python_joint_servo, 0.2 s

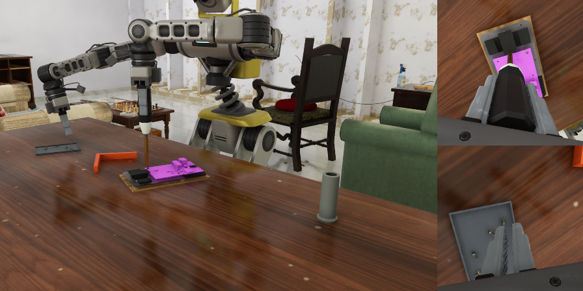R joints 67 53 -74 76 -87 84 -139, 483 -302 831, -10 25 -96, 36 91 20, 8. L joints 100 31 -97 89 -82 89 7, 482 124 971, 0 0 -100, -78 -63 0, 34. Torso joints 388. Base. Camera 1193 1008 1194, -73 -63 -28, -66 75 2
right.servo_j([1.163, 0.917, -1.299, 1.332, -1.524, 1.460, -2.426])
right.gripper.move(0.008)
left.servo_j([1.741, 0.537, -1.686, 1.558, -1.423, 1.545, 0.122])
left.gripper.move(0.034)
torso.move(0.388)
base.move(0.000, 0.000, 0.000)

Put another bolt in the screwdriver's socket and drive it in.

right.servo_j([1.189, 0.929, -1.342, 1.305, -1.673, 1.441, -2.585])
left.servo_j([1.742, 0.536, -1.686, 1.562, -1.423, 1.546, 0.127])
left.gripper.move(0.001)
